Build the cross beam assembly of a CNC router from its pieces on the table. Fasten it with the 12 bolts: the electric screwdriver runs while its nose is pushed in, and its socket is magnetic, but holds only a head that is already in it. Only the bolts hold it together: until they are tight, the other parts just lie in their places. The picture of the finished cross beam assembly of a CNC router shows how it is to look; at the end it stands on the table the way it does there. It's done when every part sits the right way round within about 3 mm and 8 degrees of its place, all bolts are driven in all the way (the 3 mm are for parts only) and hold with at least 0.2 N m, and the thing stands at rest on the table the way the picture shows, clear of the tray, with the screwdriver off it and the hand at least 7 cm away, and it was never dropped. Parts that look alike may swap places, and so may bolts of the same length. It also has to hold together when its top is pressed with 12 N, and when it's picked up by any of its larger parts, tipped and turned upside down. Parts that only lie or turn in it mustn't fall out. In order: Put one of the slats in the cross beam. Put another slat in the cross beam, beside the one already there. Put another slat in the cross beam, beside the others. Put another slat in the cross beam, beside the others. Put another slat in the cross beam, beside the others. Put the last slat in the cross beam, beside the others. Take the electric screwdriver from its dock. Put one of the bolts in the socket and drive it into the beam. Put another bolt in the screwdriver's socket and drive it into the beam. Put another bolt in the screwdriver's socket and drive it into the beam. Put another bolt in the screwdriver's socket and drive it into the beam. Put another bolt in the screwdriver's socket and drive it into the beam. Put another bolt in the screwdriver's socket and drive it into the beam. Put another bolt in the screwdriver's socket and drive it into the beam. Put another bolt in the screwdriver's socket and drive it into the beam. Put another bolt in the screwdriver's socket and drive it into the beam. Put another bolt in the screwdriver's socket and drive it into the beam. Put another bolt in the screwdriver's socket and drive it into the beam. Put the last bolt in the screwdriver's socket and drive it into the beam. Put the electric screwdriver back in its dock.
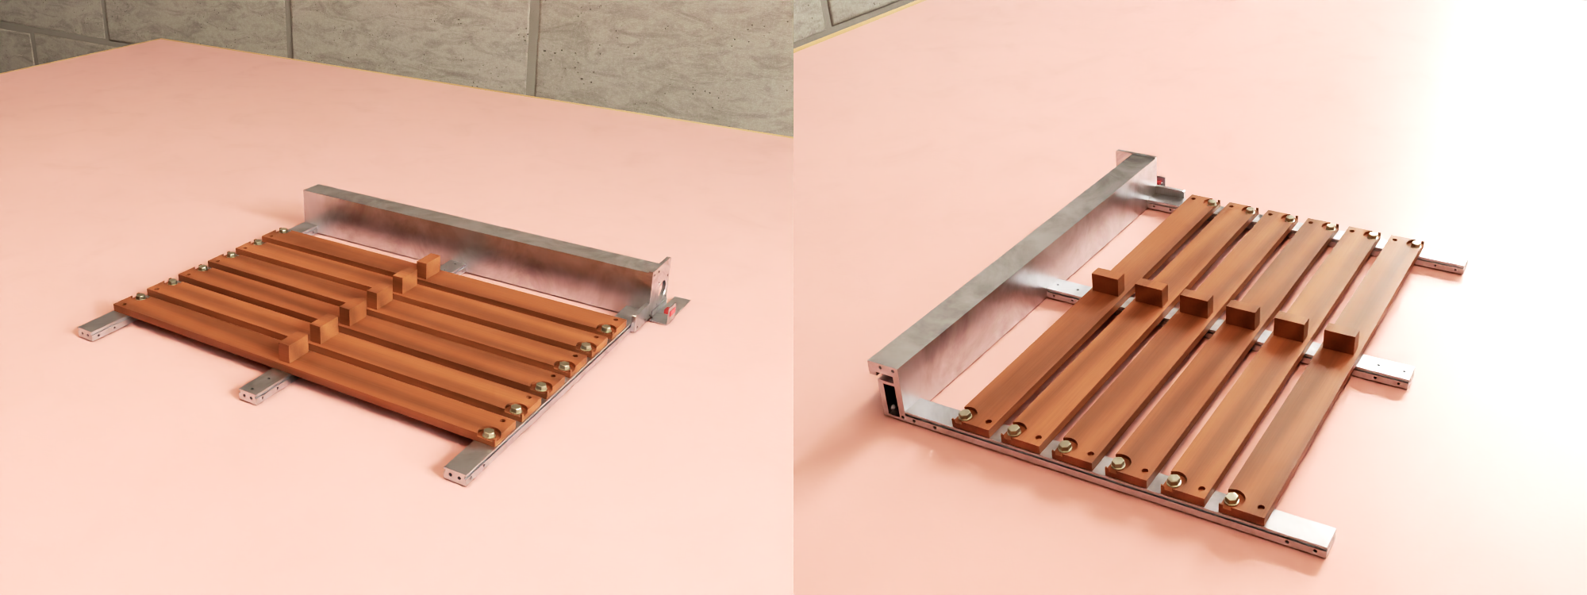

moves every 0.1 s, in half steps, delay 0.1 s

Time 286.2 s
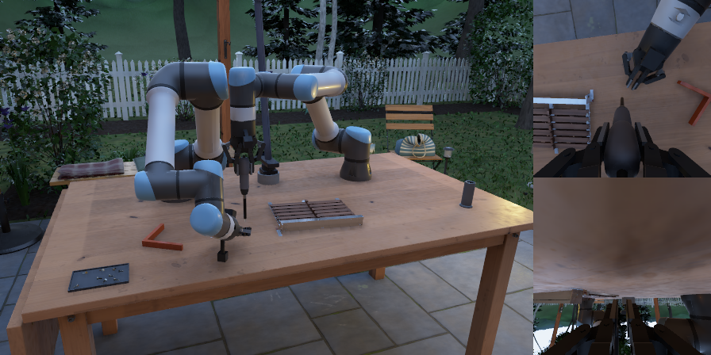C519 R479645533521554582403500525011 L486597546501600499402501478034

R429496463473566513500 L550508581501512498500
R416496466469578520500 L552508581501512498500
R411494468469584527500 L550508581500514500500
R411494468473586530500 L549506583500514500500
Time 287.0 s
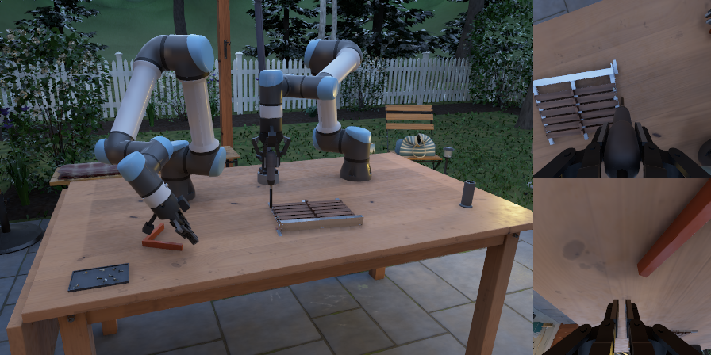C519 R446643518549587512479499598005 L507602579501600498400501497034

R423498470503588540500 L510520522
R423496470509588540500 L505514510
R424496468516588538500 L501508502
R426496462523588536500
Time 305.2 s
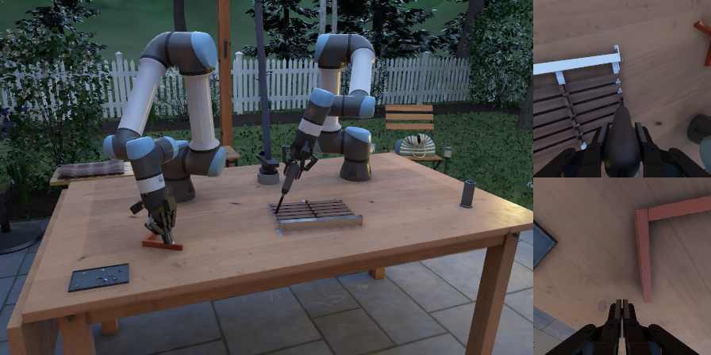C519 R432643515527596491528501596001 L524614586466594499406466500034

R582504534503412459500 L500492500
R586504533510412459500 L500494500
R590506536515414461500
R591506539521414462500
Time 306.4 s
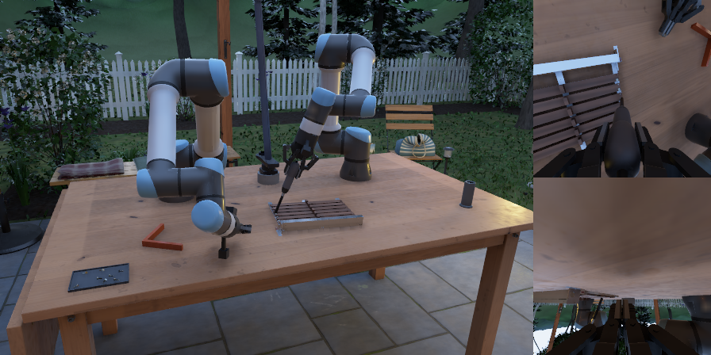C519 R481645537518553583402501521001 L524613586465594499406465500034

hold
R501500498
R501498498500500500500
hold
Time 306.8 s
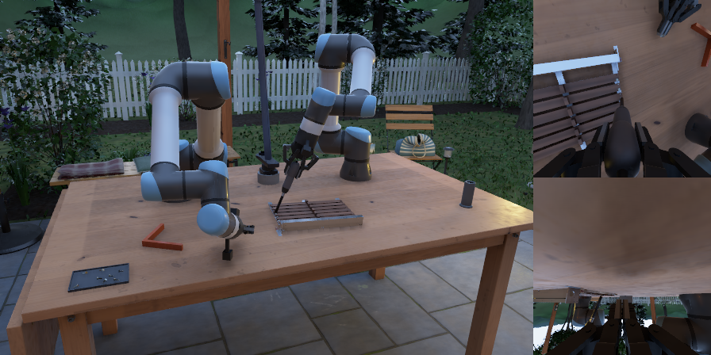C519 R482645537517551584402501519001 L524613586465594499406465500034

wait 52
L500496500
L500490500
L497484497
L487476488501498496500
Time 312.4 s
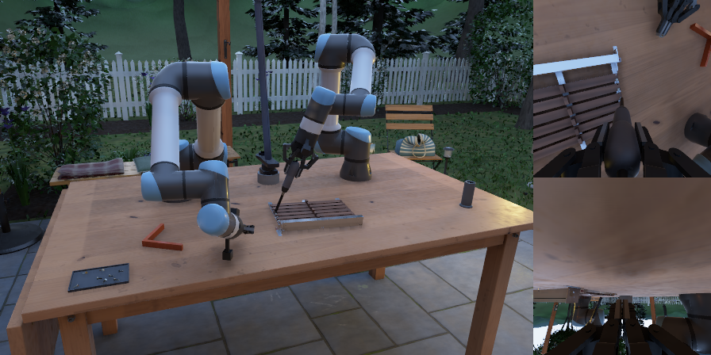C519 R482645537517551584402500519001 L524612586465594498406465500034

L476472476502496494500
L462468458501492490500
L450468444499488487500
L440470435500486485500
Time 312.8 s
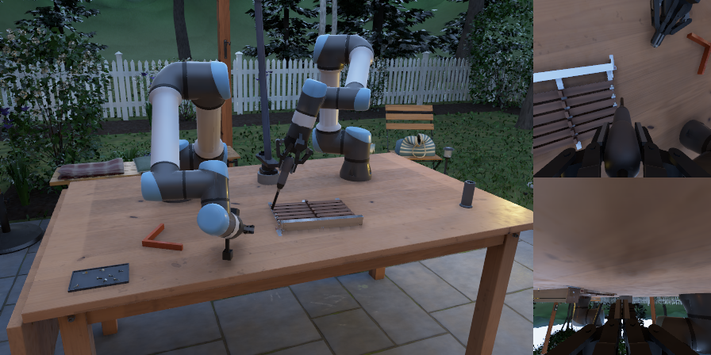C519 R482645537517551584402500519001 L518606579471596498404471495034

L432472431501486484500
L427476427501486484500
L426480425501486484500
L428480423502486484500
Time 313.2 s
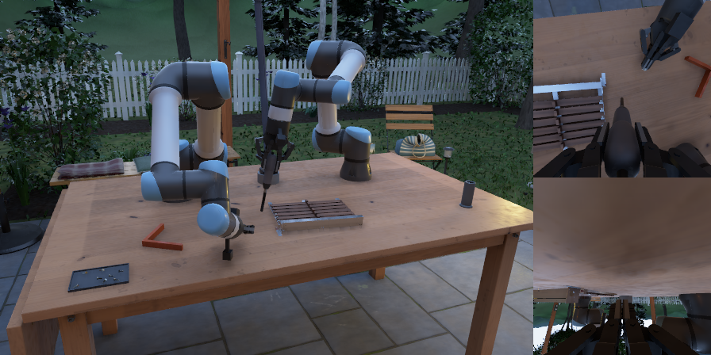C519 R482645537517551584402500519001 L503600564484599496402484485034

L433480422502486484500
L437486424502486486500
L445494432501488488500
L457502448501492490500
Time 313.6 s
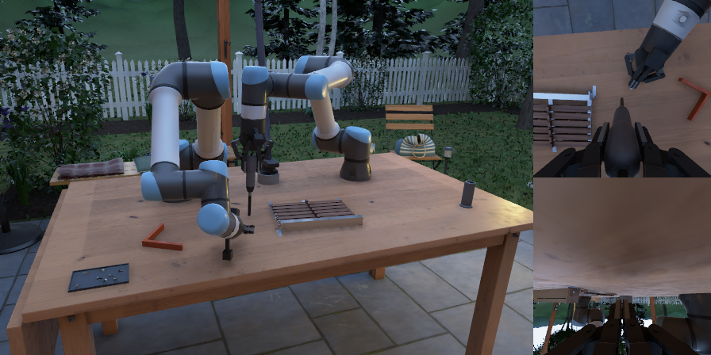C519 R482645537517551584402500519001 L489597547497600498403496474034

L469510464502494494500
L483512480
L492510491
L497504497498500499500
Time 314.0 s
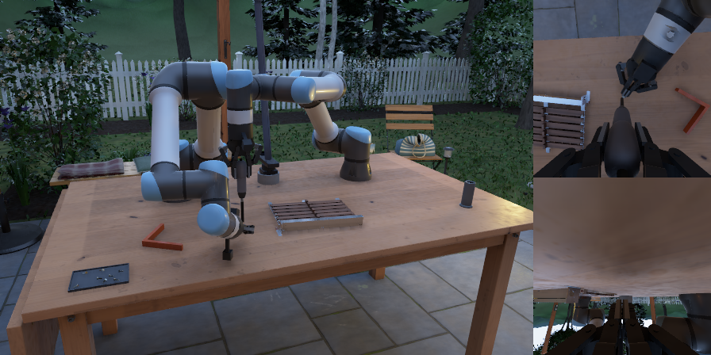C519 R482645537517551584402500519001 L483599541501600499404501471034

hold
hold
hold
hold
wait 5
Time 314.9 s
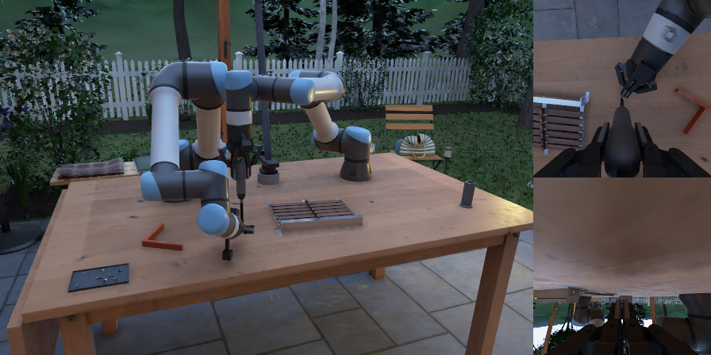C519 R482645537517551584402500519001 L483600541501600499404501471034

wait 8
L500500500
L498504499
L498506499
hold
L500500500
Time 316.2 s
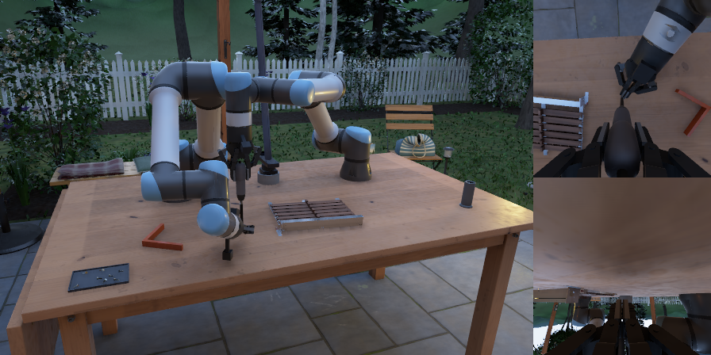C519 R482645537517551584402500519001 L482601540501600499404501471034

L501500502
L501502502
L500502500
hold
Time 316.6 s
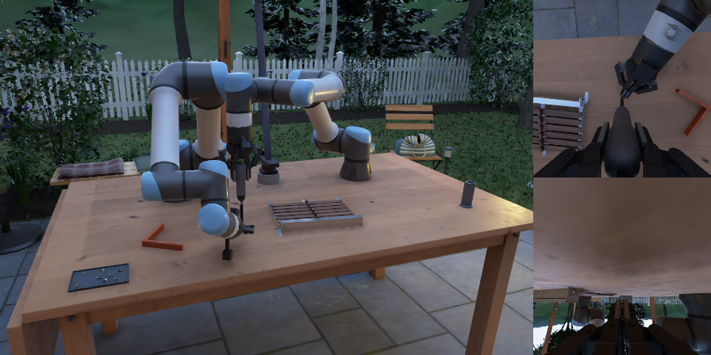C519 R482645537517551584402501519001 L483602541501600498404501471034

L501502498
hold
L500498500
R500498500
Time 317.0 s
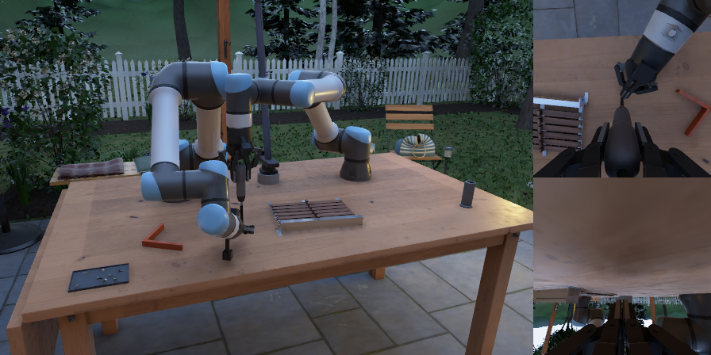C519 R482645537517551584402500519001 L483602540501600499404501471034

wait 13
L498500499
L496500501
L496500501
L497500497
